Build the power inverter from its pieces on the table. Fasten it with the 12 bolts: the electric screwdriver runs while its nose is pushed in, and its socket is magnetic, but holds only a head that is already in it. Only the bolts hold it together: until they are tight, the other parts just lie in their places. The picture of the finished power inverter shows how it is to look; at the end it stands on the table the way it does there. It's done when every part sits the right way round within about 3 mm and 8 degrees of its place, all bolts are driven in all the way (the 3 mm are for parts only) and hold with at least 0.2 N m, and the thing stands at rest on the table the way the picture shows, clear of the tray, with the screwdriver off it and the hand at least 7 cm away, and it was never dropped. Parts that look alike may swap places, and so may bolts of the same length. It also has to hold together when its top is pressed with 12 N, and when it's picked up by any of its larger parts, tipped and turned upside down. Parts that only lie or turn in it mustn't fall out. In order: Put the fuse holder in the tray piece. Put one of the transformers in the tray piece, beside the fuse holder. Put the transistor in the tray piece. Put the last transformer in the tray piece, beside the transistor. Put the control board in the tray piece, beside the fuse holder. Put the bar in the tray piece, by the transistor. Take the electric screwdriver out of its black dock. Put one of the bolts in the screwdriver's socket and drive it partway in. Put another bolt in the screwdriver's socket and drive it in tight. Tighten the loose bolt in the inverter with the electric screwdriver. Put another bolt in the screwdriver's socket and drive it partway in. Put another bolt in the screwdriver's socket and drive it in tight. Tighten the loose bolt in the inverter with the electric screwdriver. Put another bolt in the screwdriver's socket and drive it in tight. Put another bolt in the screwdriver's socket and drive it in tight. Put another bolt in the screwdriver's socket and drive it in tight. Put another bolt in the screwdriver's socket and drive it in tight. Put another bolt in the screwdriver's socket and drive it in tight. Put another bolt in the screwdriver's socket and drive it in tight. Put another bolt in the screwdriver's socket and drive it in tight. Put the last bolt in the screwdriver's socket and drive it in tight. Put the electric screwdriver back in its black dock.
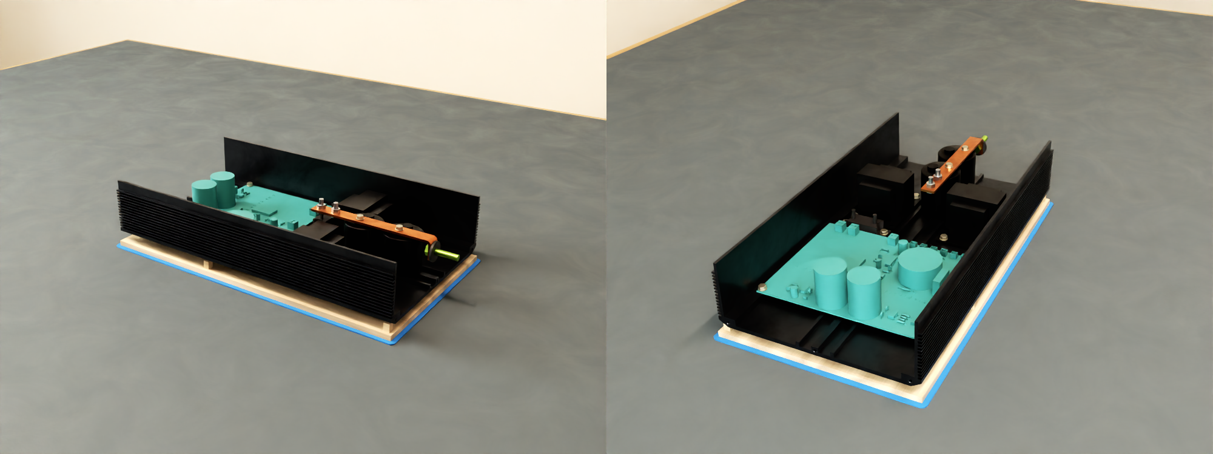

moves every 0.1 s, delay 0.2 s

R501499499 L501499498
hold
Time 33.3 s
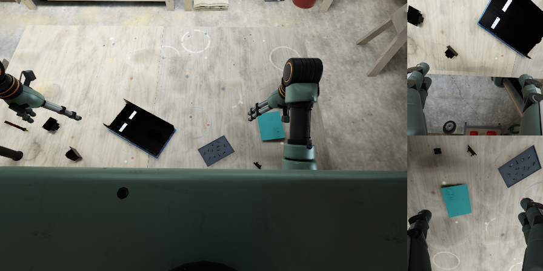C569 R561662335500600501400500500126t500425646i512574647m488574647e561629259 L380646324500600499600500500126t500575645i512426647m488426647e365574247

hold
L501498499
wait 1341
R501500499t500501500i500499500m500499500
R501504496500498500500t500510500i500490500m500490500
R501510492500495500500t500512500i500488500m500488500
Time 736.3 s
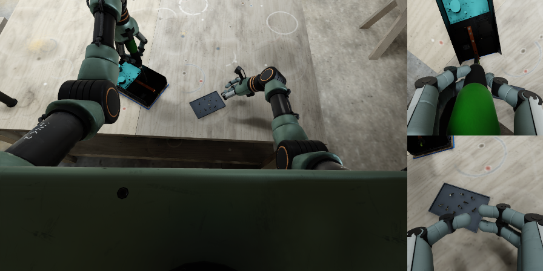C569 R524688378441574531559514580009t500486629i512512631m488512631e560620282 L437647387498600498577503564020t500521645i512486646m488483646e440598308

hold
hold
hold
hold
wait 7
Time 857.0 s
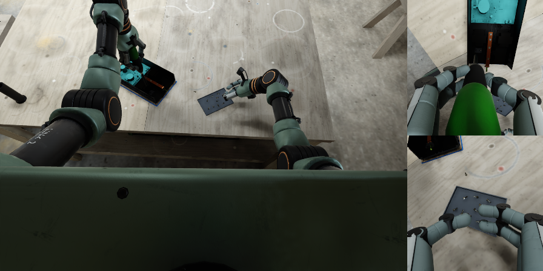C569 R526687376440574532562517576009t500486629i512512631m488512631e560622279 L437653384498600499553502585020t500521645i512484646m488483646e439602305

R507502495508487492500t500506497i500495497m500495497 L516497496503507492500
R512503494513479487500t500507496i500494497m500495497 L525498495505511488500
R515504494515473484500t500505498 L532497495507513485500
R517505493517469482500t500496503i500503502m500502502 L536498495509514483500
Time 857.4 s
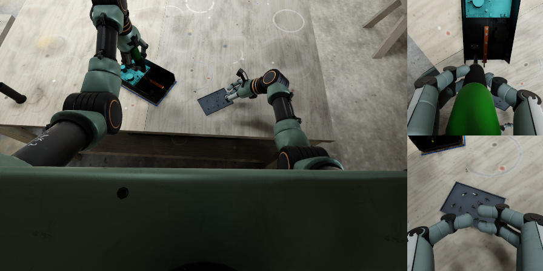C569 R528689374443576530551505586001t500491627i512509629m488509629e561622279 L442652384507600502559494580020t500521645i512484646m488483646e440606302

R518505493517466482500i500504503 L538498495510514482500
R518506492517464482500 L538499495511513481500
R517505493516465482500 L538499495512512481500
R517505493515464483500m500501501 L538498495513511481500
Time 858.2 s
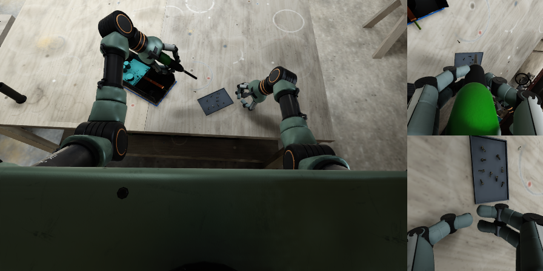C569 R543694369461590520446460574005t500488629i512510630m488510631e564621280 L476652382560577521565438544020t500521645i512484646m488483646e442617289

R518506494509462486500 L528500495510503487500
R518506493509460486500 L518500497507502491500
R517506492507460486500 L509498499504501495500
R518506492506459487500 L503498498501500498500
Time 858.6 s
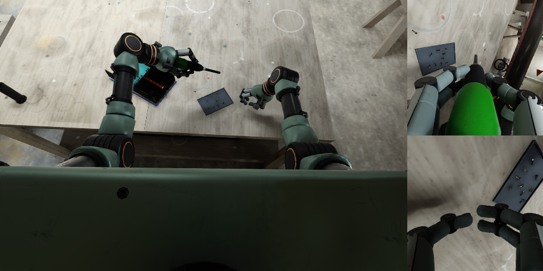C569 R551698367471595514408469525005t500488629i512510630m488510631e565621282 L491653380577558528551419527020t500521645i512484646m488483646e445620284

R517505493505461488500 L500498498
R515504493504466490500
R510503494502474492500
R506502496501483495500
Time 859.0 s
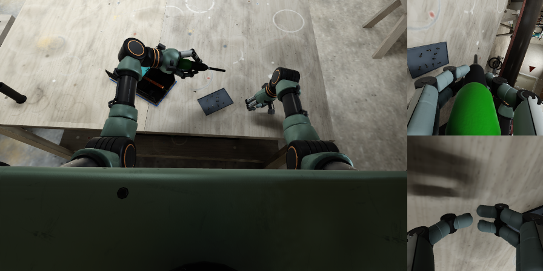C569 R559701364483598508407487466005t500488629i512510630m488510631e566620282 L493653380579555529549417526020t500521645i512484646m488483646e445620283

R502500498501491498500
hold
hold
R500498499
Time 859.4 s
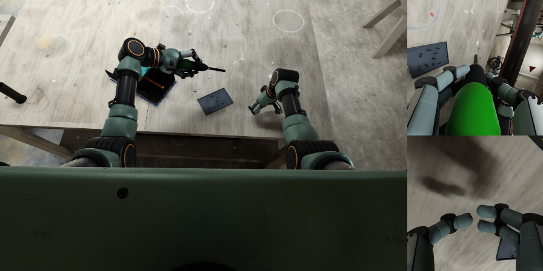C569 R562702362487599507416493446005t500488629i512510630m488510631e566620283 L493653380579555529549417526020t500521645i512484646m488483646e445620283

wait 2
B501502500
B504510500
B508521500
B513531500
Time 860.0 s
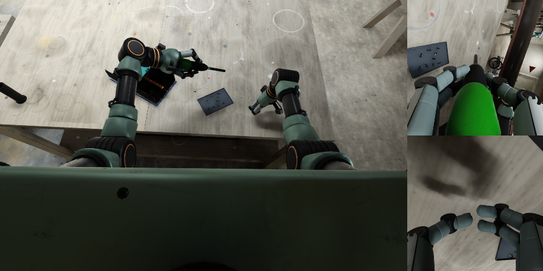C569 R561702363487599507416492446005t500488629i512510630m488510631e564620283 L492653381578555529549417526020t500521645i512484646m488483646e444620284

B517540500
B520549501
B522554501
B524557500
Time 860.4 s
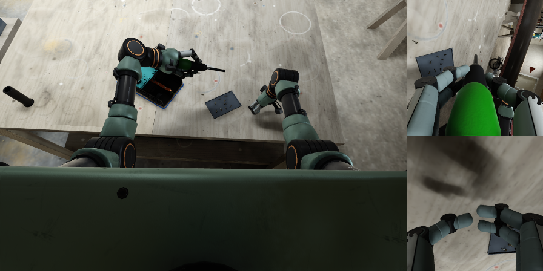C569 R561702363487599507416492446005t500488629i512510630m488510631e561620285 L492653381578555529549417526020t500521645i512484646m488483646e441620285

B524559500
B524560500
B524558500
B523555501
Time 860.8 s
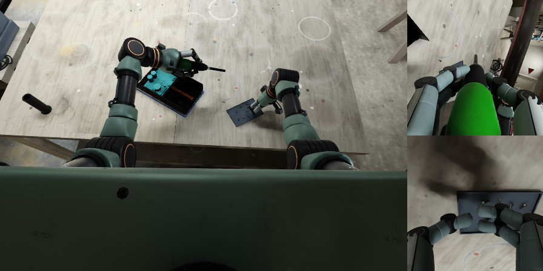C569 R562702362487599507416492446005t500488629i512510630m488510631e562620284 L493653380579555529549417526020t500520645i512484646m488483646e442620284

B520549501
B517541500
R502499498500500500500 B513533500
R503499497 B509523500
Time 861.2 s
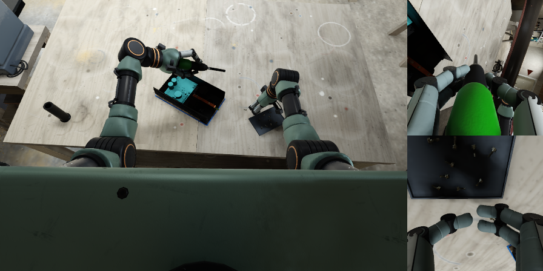C569 R562702362487599507416493446005t500488629i512510630m488510631e565620283 L493653380579555528549417526020t500520645i512484646m488483646e445620283

B505512500
hold
hold
hold
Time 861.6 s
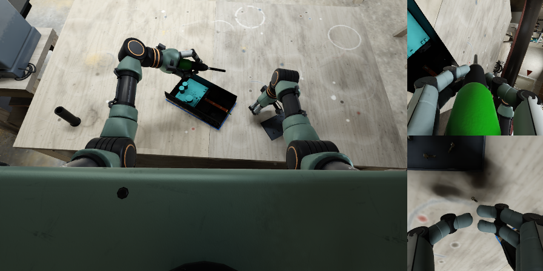C569 R563702362488599506416493446005t500488629i512510630m488510631e567620282 L493653380579555528549417526020t500520645i512484646m488483646e447620283

hold
hold
hold
hold
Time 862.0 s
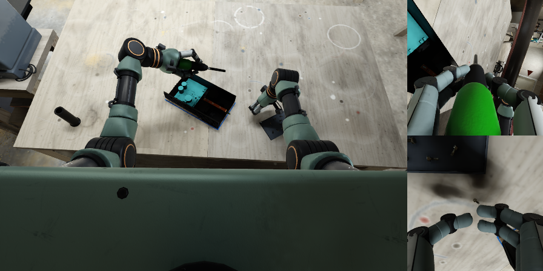C569 R561702362487599506416493446005t500488629i512510630m488510631e565620283 L492653381578555529549417526020t500520645i512484646m488483646e445620284

hold
hold
hold
hold
